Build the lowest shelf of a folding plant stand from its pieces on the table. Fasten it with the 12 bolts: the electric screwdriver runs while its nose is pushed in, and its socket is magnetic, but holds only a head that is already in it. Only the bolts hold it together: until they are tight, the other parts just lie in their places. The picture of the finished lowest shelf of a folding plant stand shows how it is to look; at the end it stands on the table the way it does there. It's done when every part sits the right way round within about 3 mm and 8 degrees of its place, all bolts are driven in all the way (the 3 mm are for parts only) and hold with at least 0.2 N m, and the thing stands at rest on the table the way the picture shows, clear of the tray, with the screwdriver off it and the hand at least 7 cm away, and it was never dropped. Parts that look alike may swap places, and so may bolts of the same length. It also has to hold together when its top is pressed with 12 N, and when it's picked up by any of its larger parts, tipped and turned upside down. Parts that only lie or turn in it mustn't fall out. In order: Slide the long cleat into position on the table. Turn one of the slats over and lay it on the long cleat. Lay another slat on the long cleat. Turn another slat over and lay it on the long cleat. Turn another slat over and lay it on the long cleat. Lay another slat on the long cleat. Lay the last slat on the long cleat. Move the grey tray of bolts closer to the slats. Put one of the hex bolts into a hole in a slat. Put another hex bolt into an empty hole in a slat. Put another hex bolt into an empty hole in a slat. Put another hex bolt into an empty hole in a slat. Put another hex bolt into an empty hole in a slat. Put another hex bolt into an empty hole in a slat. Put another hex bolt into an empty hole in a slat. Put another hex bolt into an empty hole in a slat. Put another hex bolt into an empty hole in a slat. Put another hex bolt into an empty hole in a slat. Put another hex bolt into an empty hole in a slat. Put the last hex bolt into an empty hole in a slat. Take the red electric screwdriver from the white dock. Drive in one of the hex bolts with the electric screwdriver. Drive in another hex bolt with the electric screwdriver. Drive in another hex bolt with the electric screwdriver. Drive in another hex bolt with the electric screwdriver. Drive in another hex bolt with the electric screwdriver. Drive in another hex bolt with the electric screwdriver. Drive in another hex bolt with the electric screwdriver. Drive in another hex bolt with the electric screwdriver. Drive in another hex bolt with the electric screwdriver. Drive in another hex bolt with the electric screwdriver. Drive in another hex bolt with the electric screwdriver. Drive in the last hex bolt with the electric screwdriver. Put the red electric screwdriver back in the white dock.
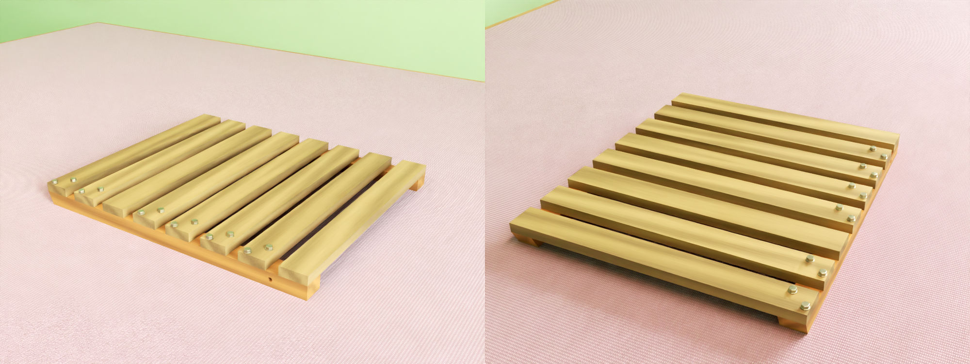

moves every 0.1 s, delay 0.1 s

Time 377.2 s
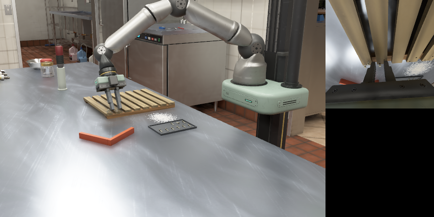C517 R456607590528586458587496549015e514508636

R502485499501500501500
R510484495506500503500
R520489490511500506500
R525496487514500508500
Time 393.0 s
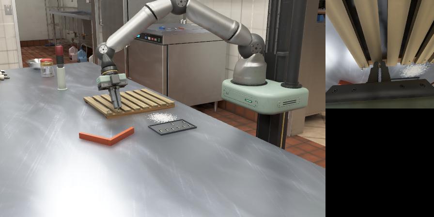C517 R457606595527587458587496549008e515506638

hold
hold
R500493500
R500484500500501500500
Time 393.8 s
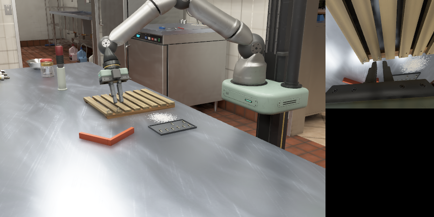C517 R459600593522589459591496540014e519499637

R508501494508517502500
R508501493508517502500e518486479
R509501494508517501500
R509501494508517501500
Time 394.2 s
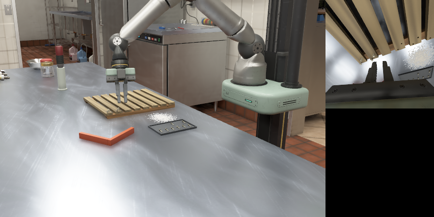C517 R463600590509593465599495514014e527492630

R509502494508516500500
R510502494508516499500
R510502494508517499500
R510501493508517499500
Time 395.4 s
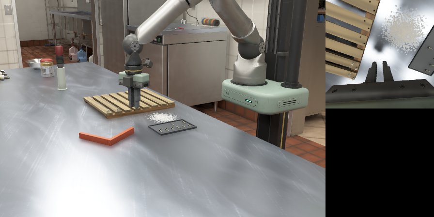C517 R476601579503600497579496439014e543492603

R509502493505517495500
R509502493505517495500
R508501493505517494500
R509501491504516493500
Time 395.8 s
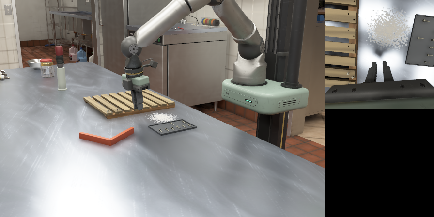C517 R480602574510599504560497420014e545496596

R509501492504516493500
R509500493504517493500
R508500492503517493500
R507499492502517493500
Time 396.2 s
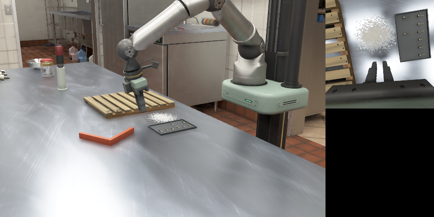C517 R484602570522597506537497407014e543502593

R508499493502517493500
R508499493501517492500
R508500492501517492500
R507500492500517492500
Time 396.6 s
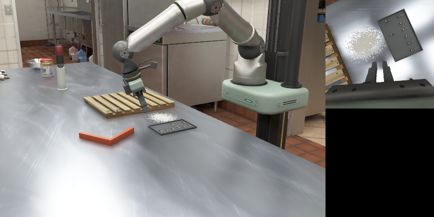C517 R486601566532595503515498401014e540505592

R508500492500517493500
R507499493499516493500
R508499492499516492500
R507500493499517492500e496502502
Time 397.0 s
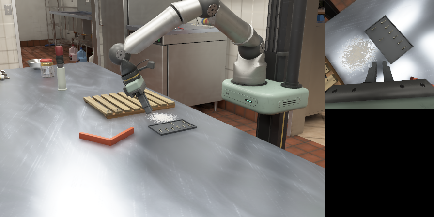C517 R489601562542590493488498401014e537507594

R507500492498517493500
R508499492497517493500
R507499492497517493500
R507499493496517493500
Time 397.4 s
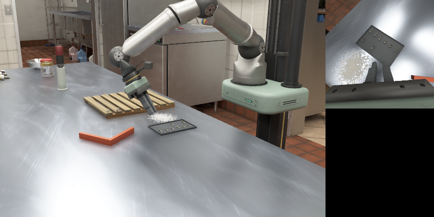C517 R491600558549584477460498408014e536507595

R507500493496517493500
R507502493496517493500
R507505492495517494500
R506506493495517495500
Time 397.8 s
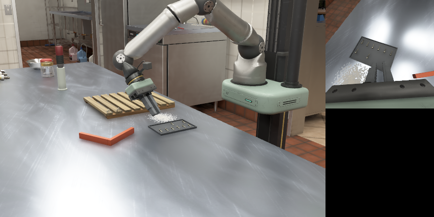C517 R493600555550578462440499420014e535504598

R506507494495516495500e501497503
R506509494495516495500
R505508495495514496500
R503505496496510497500
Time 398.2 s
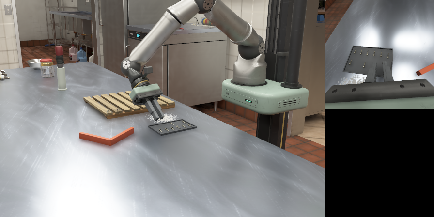C517 R495603552543569442420500441014e535503600

R502503498498506498500
R501501499
hold
hold
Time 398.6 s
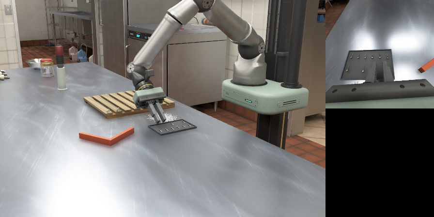C517 R496605551538566435414500449014e534502601

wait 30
R501500498
R505502492500502500500
R509503487500503500500
R509503486500503500500
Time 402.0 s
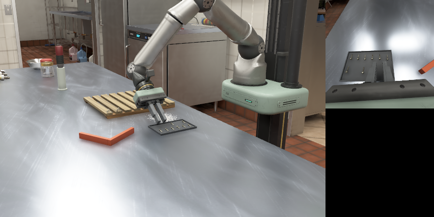C517 R496605550538566435414500450014e535502601

R508504487500502500500
R506506490
R504506495
R502506498
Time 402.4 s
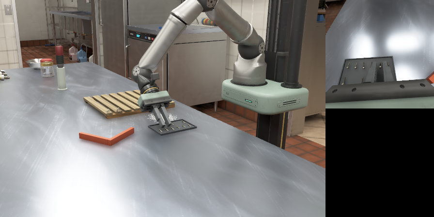C517 R500607544536566434412501453014e537502599

R501505499
hold
hold
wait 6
R500501500500501500486
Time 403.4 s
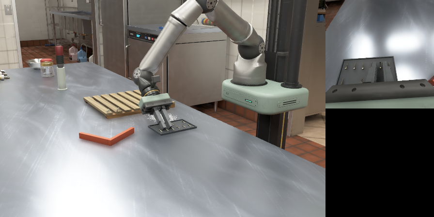C517 R501609544536566434412500453014e536503598

hold
hold
hold
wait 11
R499494501501500501500
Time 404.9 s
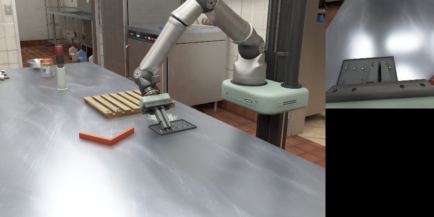C517 R501609544535565433411500454006e536503598

R497485504502500501500
R493479512507500504500
R487479522512500507500e520479501
R484483528515499509500
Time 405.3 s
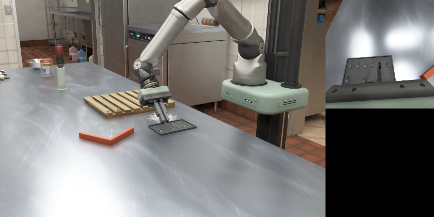C517 R498602547532572438411500454006e540498600

R483489530516500509500
R483494530517500509500
R484498530517500510500
R484500530517500510500
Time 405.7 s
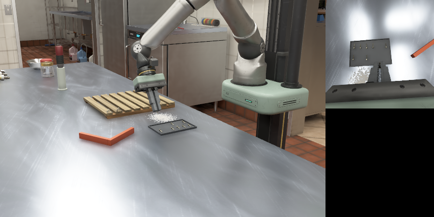C517 R491598560521588458412499453006e547491600

R483500531517500510500
R483499530517500509500e513501488
R485499529517500509500
R485500529517500510500
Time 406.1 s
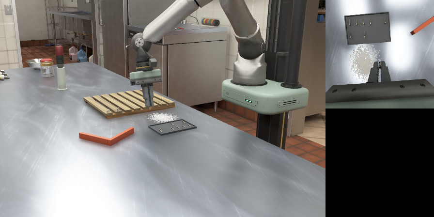C517 R484598574507598481412498453006e553490596

R484500531516500510500
R484500530516500510500
R484501530517500509500e511514480
R486502527516500508500
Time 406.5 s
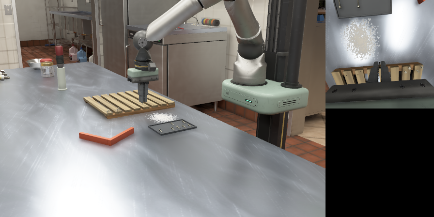C517 R477599587492600506412496452006e558492591

R487502523513500508500
R491506516509500506500
R495511508505500503500
R497509503502500501500
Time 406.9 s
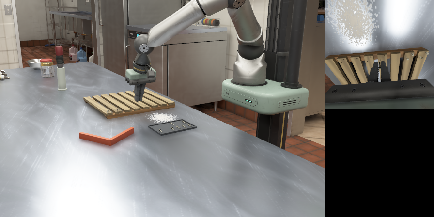C517 R472601596483596523413496452006e560498584

hold
hold
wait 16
R501502500
R501504501
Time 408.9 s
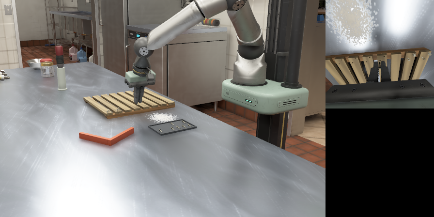C517 R471603597482596523413496452006e560500583

R500504501
R500504501
R500504500
hold
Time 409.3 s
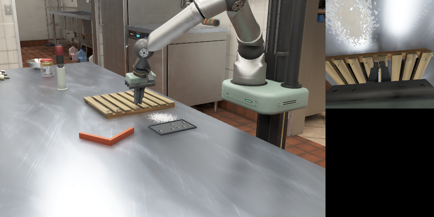C517 R471604597482596523413496452006e559500582

R500501501
R499501501
hold
R500502501501500500500
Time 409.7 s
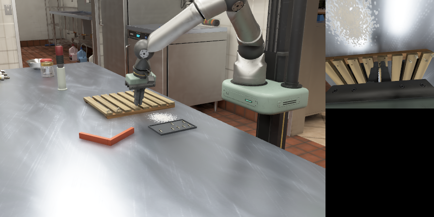C517 R471605597482596523413496452006e559501582

R500502501504500502500
R501503501509500505500
R501503500513500507500
R501503498514500507500
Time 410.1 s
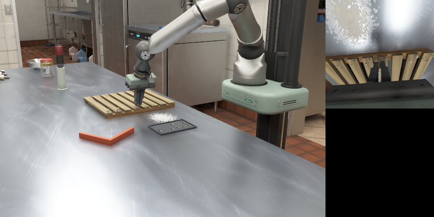C517 R471605597479593529413495452006e562503579

R501503498509500505500
hold
R500503499
hold
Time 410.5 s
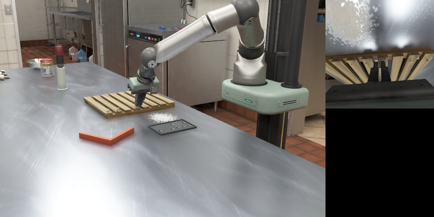C517 R471605597471586542413495451006e568511572

hold
hold
hold
hold
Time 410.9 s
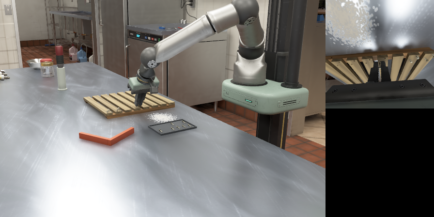C517 R471605597472586542413495451006e568511572

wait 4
R500501499
R500499499497500498500
R500497500493500496500
R500495501489500494500
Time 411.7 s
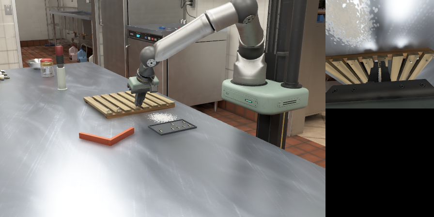C517 R471605597473588539413496451006e568510573

R500494501487500493500
R500495500488500493500
hold
hold
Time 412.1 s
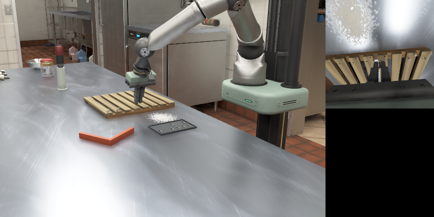C517 R471603597482595524412496452006e560500582

hold
hold
hold
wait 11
R500502500
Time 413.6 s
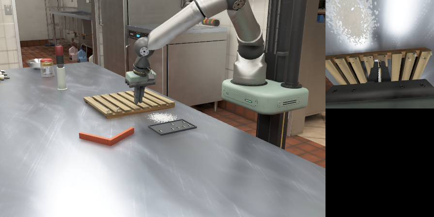C517 R471603597482595524412496452006e560499583

R500504500
R500505500
R500504501
R500503501
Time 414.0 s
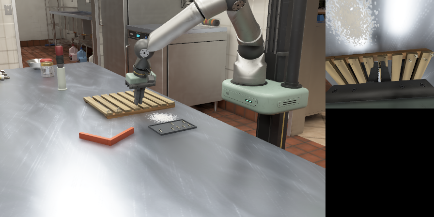C517 R471604597482595524412496452006e559500583

R500502500
R500501500
R500501500
R500501501
R499502501
R499502501504500502500
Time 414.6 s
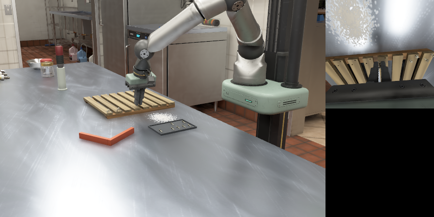C517 R471605597482595524412496452006e559500583

R499502500509500505500
R501503498512500507500
R501503498513500508500
R501503498509500505500
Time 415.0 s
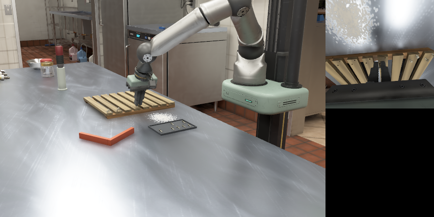C517 R471605597476591535413496452006e564506576

hold
hold
hold
hold
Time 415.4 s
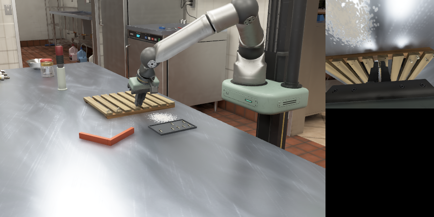C517 R471605597472586542413495451006e568511572

hold
hold
hold
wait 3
R500501499
